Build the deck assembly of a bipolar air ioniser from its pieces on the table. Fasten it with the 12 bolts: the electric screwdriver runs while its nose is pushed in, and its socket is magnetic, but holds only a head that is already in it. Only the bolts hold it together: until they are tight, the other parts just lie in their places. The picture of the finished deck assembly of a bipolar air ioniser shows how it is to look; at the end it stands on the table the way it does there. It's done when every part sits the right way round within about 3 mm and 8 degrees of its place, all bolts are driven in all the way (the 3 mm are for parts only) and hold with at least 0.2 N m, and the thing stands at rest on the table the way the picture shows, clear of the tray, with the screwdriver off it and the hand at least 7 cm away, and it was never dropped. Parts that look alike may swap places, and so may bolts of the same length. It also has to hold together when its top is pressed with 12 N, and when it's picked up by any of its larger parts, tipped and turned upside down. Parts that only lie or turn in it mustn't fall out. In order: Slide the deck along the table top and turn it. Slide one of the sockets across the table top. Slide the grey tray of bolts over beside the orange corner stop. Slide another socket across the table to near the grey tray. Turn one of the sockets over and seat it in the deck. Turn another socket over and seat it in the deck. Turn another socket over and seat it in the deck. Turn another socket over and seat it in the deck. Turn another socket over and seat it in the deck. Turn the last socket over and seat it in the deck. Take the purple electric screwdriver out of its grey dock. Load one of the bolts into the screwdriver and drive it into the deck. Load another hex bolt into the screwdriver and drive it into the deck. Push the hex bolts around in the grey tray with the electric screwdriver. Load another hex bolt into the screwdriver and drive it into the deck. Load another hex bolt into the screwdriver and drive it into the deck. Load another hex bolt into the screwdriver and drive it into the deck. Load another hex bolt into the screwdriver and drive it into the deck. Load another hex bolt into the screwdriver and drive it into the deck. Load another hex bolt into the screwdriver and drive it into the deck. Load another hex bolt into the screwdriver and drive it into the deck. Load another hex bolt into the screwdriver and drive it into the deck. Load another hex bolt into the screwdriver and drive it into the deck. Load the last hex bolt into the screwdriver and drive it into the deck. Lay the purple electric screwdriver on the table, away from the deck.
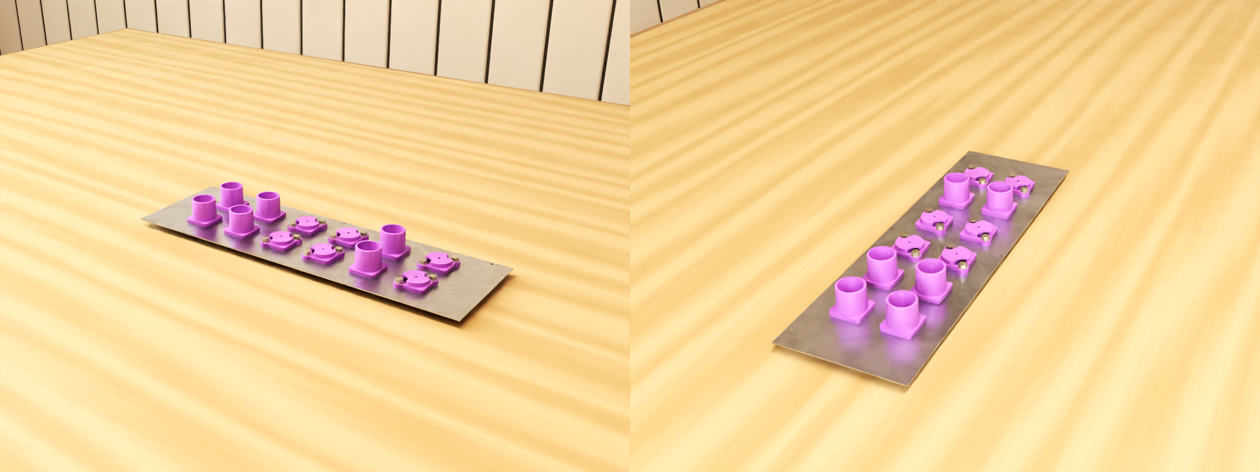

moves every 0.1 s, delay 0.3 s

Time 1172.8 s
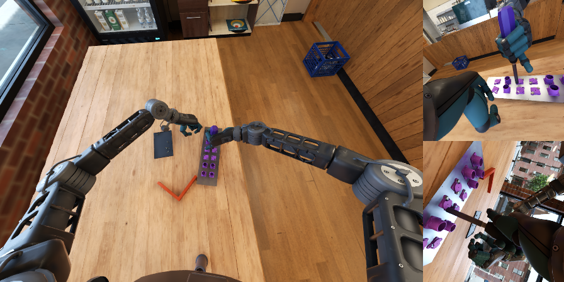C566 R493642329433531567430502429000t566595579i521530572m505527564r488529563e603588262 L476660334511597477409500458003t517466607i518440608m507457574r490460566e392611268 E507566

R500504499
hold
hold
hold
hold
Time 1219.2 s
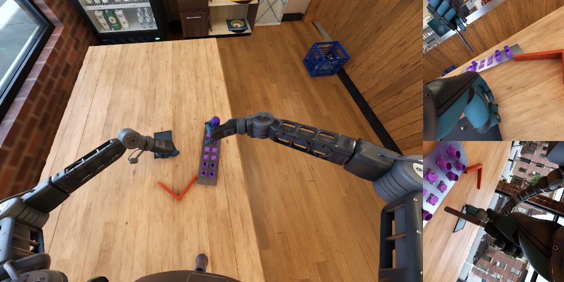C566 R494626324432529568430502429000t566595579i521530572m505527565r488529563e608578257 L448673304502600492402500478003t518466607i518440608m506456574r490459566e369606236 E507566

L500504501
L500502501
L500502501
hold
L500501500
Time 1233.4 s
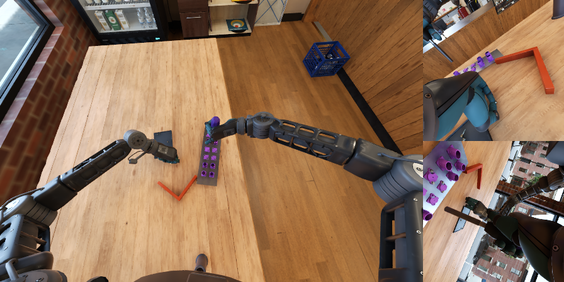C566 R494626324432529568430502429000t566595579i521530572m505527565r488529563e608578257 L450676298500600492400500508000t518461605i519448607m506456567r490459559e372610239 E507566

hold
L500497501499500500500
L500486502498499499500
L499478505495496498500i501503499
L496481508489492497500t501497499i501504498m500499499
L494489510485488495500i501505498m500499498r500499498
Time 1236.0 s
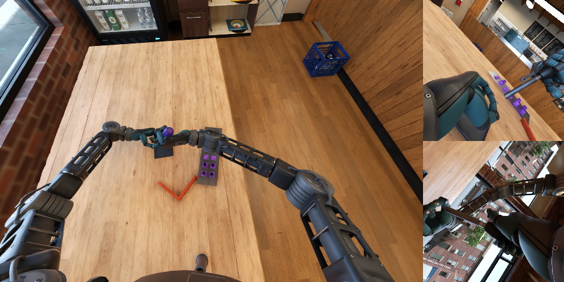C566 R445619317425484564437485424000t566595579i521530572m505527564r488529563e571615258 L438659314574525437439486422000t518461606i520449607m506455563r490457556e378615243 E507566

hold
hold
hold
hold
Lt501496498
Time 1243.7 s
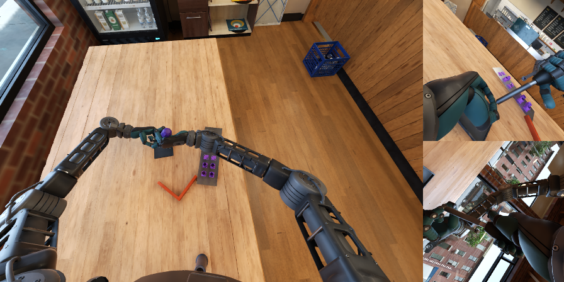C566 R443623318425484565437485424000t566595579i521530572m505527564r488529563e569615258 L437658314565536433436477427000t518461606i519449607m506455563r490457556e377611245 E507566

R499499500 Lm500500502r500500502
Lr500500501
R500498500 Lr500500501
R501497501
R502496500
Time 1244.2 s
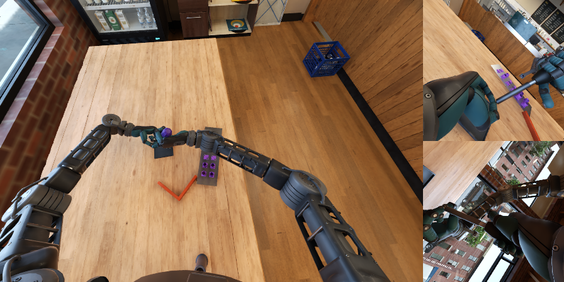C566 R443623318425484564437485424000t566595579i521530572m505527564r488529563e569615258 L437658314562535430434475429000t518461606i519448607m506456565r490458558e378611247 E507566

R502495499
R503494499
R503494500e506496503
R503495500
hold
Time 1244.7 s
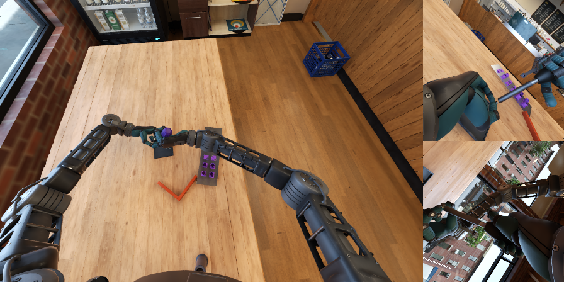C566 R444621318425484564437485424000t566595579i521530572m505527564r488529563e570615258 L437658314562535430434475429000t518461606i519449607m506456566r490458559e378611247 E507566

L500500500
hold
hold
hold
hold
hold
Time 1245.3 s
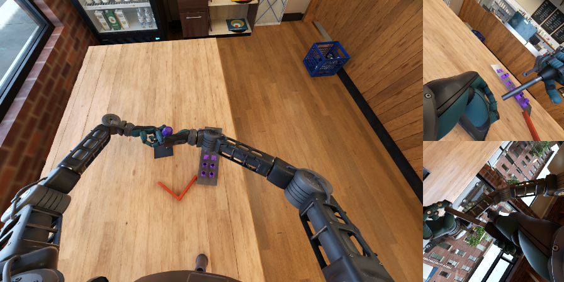C565 R445620322426484565437485424000t566595579i521530572m505527564r488529563e572615263 L438659319562535430434475429000t518461606i519449607m506456566r490458559e378612251 E507566

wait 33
R499501500 L500500500499499498500
R498504500 L500501500498497495500
R497505499 L500502500498496493500
R497504499 L499501499498495493500
R498502500 L499500500499497495500
hold
hold
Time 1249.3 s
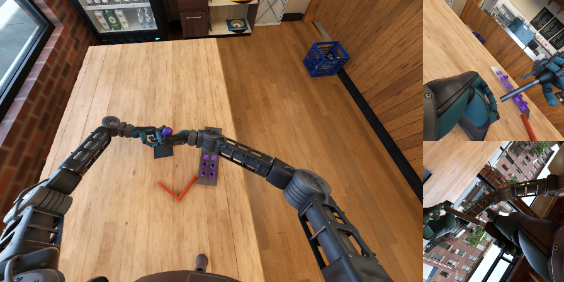C565 R445622322426484565437485424000t566595579i521530572m505527564r488529563e570616262 L438659319567529432435478427000t518461606i519449607m506456566r490458559e379614250 E507566

hold
hold
hold
L500500500
hold
hold
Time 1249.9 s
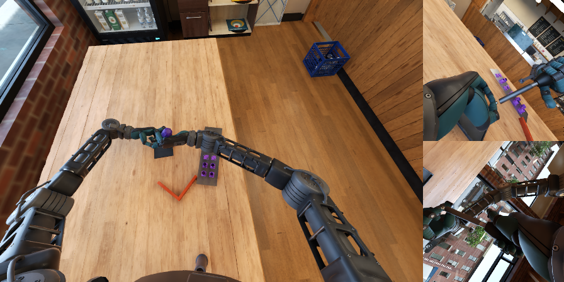C565 R444622322426484565437485424000t566595579i521530572m505527564r488529563e570616262 L438659319569526433436480426000t518461606i519449607m506456566r490458559e379615250 E507566

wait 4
R499500501 L500500500500499500500
R498501501
R498501501
hold
R500501500 L501500500
R499501500
hold
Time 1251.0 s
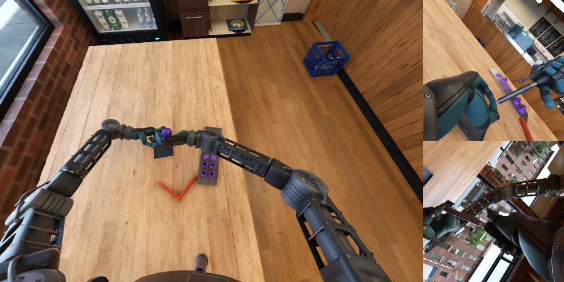C565 R444623322426484565437485424000t566595579i521530572m505527564r488529563e569616262 L438659319570526433436480425000t518461606i519449607m506456566r490458559e378615249 E507566

R499500501
R500500501
hold
L500499500499502500500
R500500499 L500499501498504501500
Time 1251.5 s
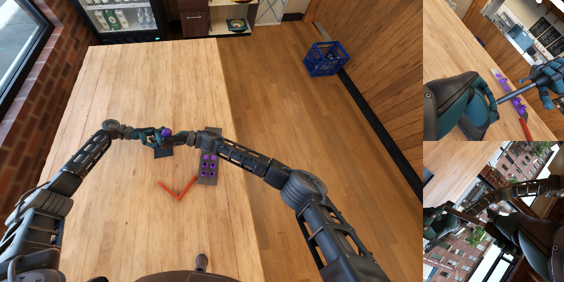C565 R444623323426484565437485424000t566595579i521530572m505527564r488529563e569616262 L438659319570526433436480426000t518461606i519448607m506456566r490458559e378615249 E507566

R501500500 L501499502497505501500
R501500501 L501500501497506501500
hold
R499499501 L500499500501499500500
R498499501 L499500500502496499500
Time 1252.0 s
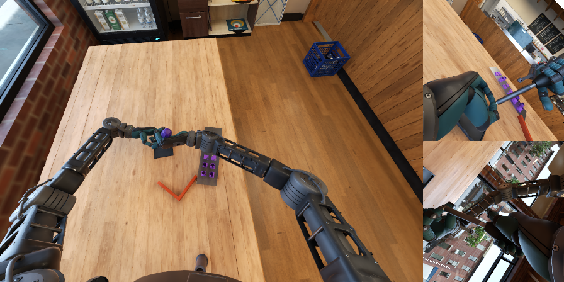C565 R444624322426484565437485424000t566595579i521530572m505527564r488529563e569616262 L438659319565524428432477430000t518461606i519449607m506456566r490458559e381615253 E507566

L499500499502495499500
R499499500 L499500500503495499500
L500500500503495499500
R500499500 L500500499502495499500
L499500499502495499500e493496492
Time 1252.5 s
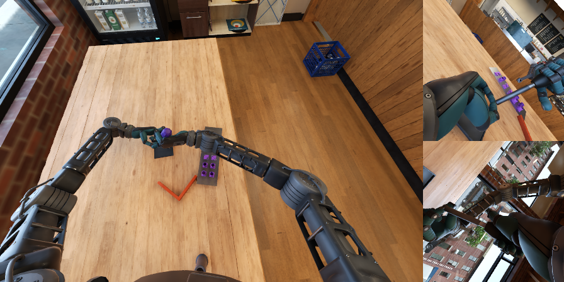C565 R444624323425484565437485424000t566595579i521530572m505527564r488529563e569616262 L438659319568525431435479427000t518461606i519449607m506456566r490458559e379615250 E507566

R500499501 L500500500503495499500
R500499502 L500500500503495499500
L500501500502497500500
R499499500
L500500500500499500500t500497499i501505496r500500499
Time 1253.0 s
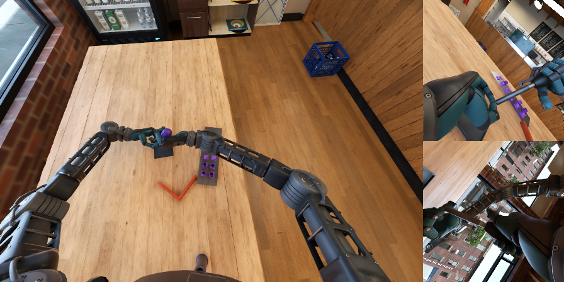C566 R443623318425484564437485424000t566595579i521530572m505527564r488529563e569615258 L438658314575527440442484420000t518461606i519448607m506456566r490458559e376613240 E507566

Lt500496499m500500499
R500498500 Lm500499498r500499498
R501497500 Li501506496
R501495500 Lm500500498
R502494499 Lt499497499r500500499
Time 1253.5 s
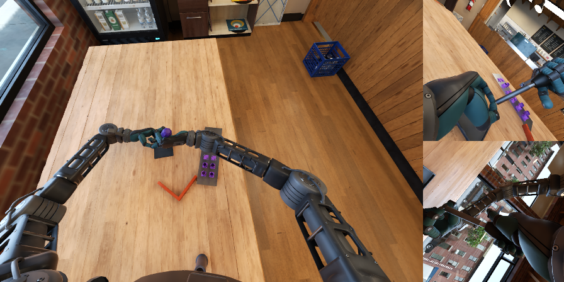C566 R445625324425484564437485423000t566595579i521530572m505527564r488529563e571617264 L440660320576528442444485419000t518461606i519448607m506456565r490458558e377615245 E507566

R503493499 Lm500500499
R503494499 Lt501495497i501504498
R502496499
L500500500t501495498
R499500501
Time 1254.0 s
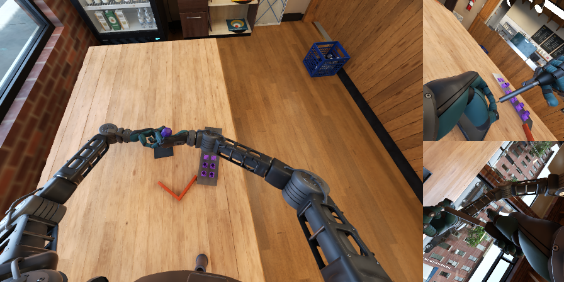C566 R444620318425484565437485424000t566595579i521530572m505527564r488529563e571614258 L438658314576528442444485419000t517460606i520450607m507455563r490457556e375613239 E507566

hold
Lt500495498
hold
hold
Lt500495497
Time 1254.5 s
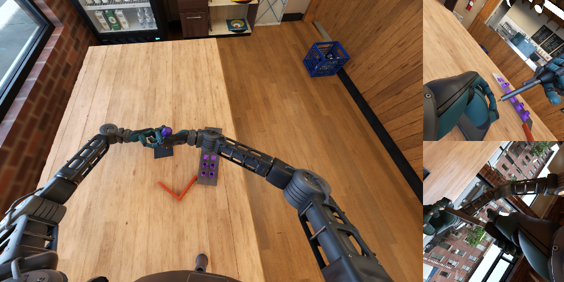C566 R445620318425484565437485424000t566595579i521530572m505527564r488529563e571614258 L438658314576528442444485419000t518460606i520450607m507455563r490457556e375613239 E507566

hold
hold
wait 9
R505499501499500497500 L499500502502501501500i500503498m500500501
R514497502497501492500 L498499504505503503500t500500499i499498500m500501505r500501504
R524497504495502488500 L505499507510506506500t500505500i499492500m500501509r500500507
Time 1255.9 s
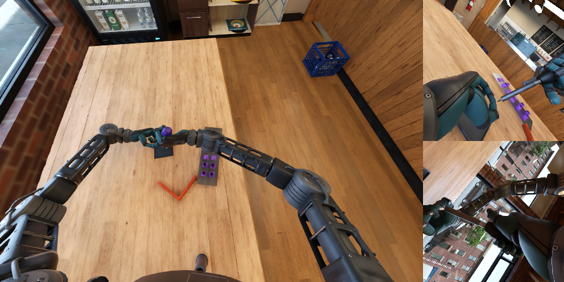C566 R444620318425484564437485424000t566595579i521530572m505527564r488529563e571614258 L438658314576528442444485419000t518460606i520450607m507455563r490457556e375613239 E507566

R530501505494502486500 L518499509515510510500t500507501i499490501m500501506r500502509
R531504504493502485500 L526498508517511511500t500506501i499493501
R531505504493502484500 L528497508518511511500m500500502
R534506504493502484500 L528498507518511512500
R538508505493502485500 L528498508518511512500m500500502
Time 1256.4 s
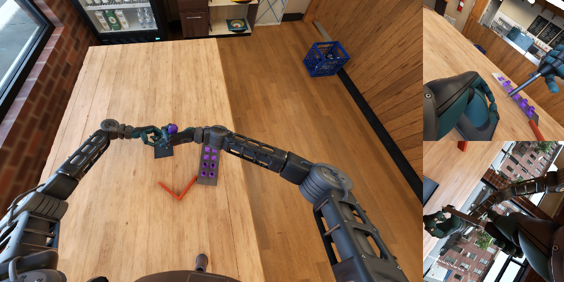C566 R455621319426502567433492426000t566595579i521530572m505527564r488529563e585601262 L442659317565546440436492424001t517465606i519441608m507456571r490459564e377612244 E507566

R542510503495502487500 L529498507519512511500m500500502
R544514501497501492500 L529499506518512511500
R540518500498500496500 L528499505518511512500
R533520499 L527499505518511512500
R522519499 L527499506518511511500
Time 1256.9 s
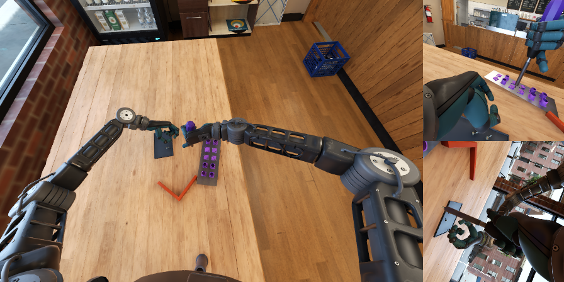C566 R478628327432527568429502429000t566595579i521530572m505527564r488529563e602583268 L458661327540577450422501438003t517467607i518440608m507457573r490460566e384614257 E507566

R510518500 L528499506518511511500e510496515
R502513501 L521499504514509509500
L509499502507504504500
R499500500 L502500501
hold
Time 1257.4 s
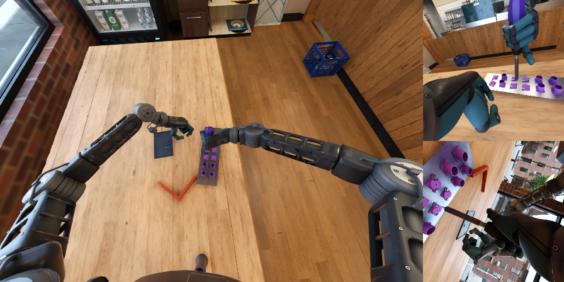C566 R489637320433529568429502429000t566595579i521530572m505527564r488529563e604586258 L470659325513596474410500456003t517467607i518440608m507457574r490460566e387610259 E507566

hold
hold
hold
hold
hold
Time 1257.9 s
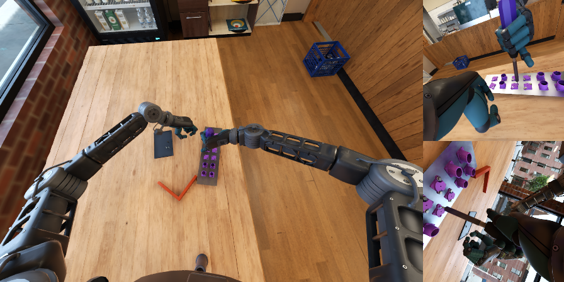C565 R489638325433529568429502430000t566595579i521530572m505527564r488529563e605587262 L472660330511597477409500458003t517467607i518440608m507457574r490460566e387611264 E507566

hold
hold
hold
hold
hold
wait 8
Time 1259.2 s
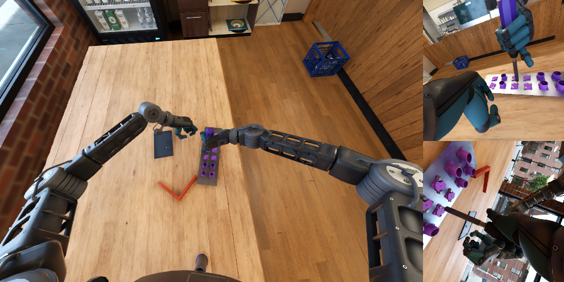C565 R489638325433529568429502430000t566595579i521530572m505527564r488529563e604587262 L472660330511597477409500458003t517467607i518440608m507457574r490460566e387611264 E507566

hold
hold
hold
hold
hold
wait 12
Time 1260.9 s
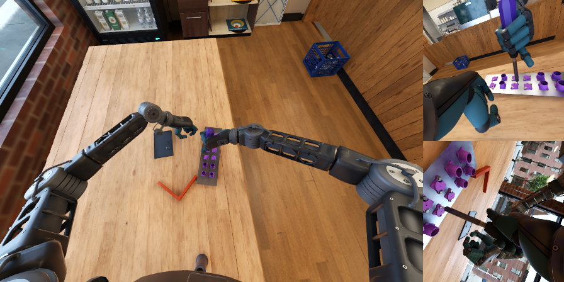C565 R489638325433529568429502430000t566595579i521530572m505527564r488529563e604587262 L472660330511597477409500458003t517467607i518440608m507457574r490460566e387611264 E507566

hold
R500501501
R500503501
R500503501
R499503500
hold
R500500499
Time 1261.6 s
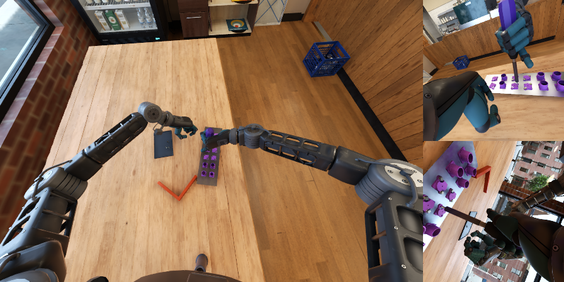C565 R489639325433529568429502430000t566595579i521530572m505527564r488529563e604588262 L472660330511597477409500458003t517467607i518440608m507457574r490460566e387611264 E507566

R501500499
R502501500
R501501501
R500500502
R499501501
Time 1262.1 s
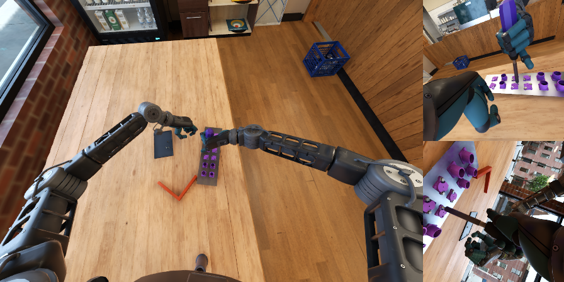C565 R489640325433529568429502429000t566595579i521530572m505527564r488529563e604588261 L472660330511597477409500458003t517467607i518440608m507457574r490460566e387611264 E507566

R498501499
R499500498
R500499498
R502499500
R502500501 L500500500
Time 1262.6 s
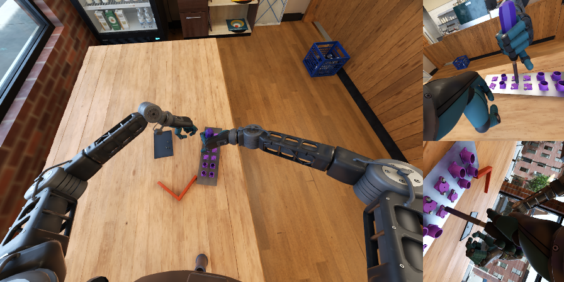C565 R488640325433529568429502429000t566595579i521530572m505527564r488529563e604588262 L472660330511597477409500458003t517467607i518440608m507457574r490460566e387611264 E507566

R501500502
R499499502
hold
R498499500
R499500499
